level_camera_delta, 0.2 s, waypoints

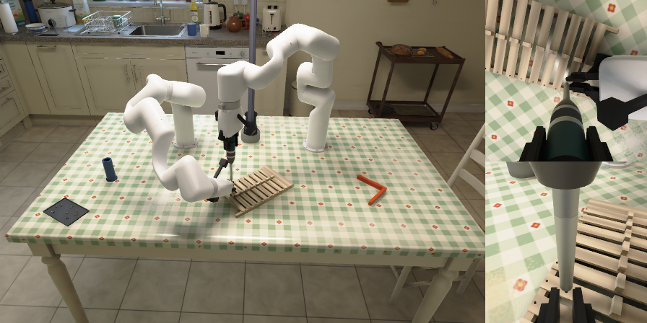R -55 829 1041, 42 50 76, 87 0 -48, 11. L -41 647 1065, 1 100 0, -57 0 -82, 34. Camera 891, 0 57 82, 100 -1 0

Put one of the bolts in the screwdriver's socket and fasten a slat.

R501506500 L500497501500500500466
